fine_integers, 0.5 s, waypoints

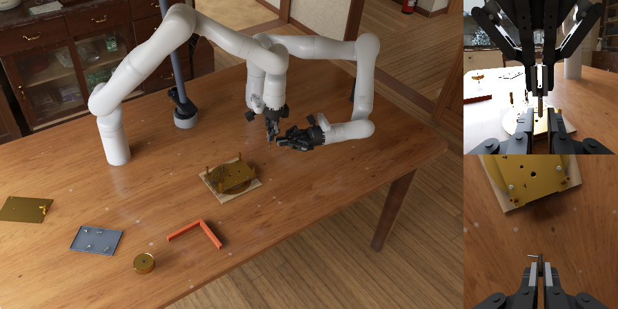R 424 132 175, 0 0 -100, -94 34 0, 5. L 441 179 135, -34 -94 0, -94 34 -3, 14. Camera 1343 -610 1194, -61 39 -69, 53 85 0
42397,13202,17456,18006,-25696,-12,507,44055,17913,13533,9353,-13699,9695,1400

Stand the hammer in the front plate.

42357,13317,19333,18011,-25696,-16,0,44783,19887,13622,9335,-13681,9688,1400
